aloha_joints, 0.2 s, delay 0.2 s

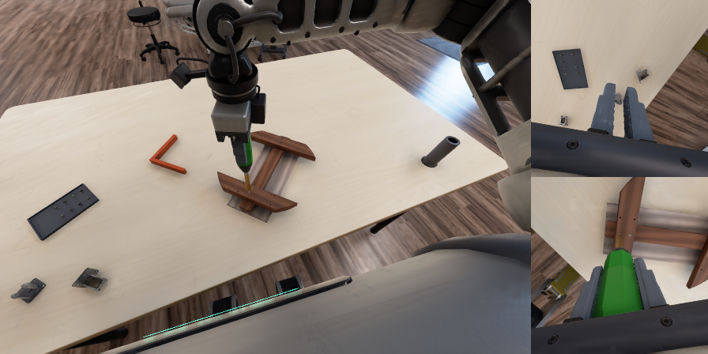R joints 103 24 -96 109 -79 86 13, 371 -42 223, -1 0 -100, 95 -32 -1, 33. L joints 103 62 -73 105 -75 116 -22, 391 300 352, 0 0 -100, -94 -35 0, 12. Torso joints 397. Base. Head -15 55. Camera 110 -19 499, 55 -15 -82, -26 -97 0
[1.793, 1.081, -1.269, 1.827, -1.317, 2.021, -0.389, 0.11, 1.789, 0.423, -1.670, 1.907, -1.380, 1.496, 0.228, 0.30, 0.397, 0.000, 0.000, 0.000, -0.261, 0.960]

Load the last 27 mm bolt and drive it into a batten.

[1.793, 1.081, -1.268, 1.828, -1.317, 2.020, -0.388, 0.11, 1.786, 0.423, -1.672, 1.908, -1.383, 1.494, 0.228, 0.00, 0.397, 0.000, 0.000, 0.000, -0.259, 0.960]
